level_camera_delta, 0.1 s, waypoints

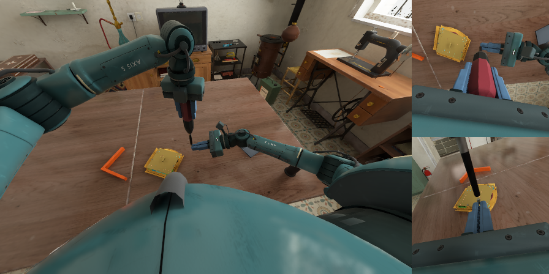R -50 496 347, -96 27 -3, -3 0 100, 2. L -62 306 349, 0 100 -1, 99 0 -14, 33. Base. Camera 588, 0 77 63, 100 0 0

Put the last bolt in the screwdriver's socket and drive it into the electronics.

R501501500500500500498 L500503499500501500467 B500500500
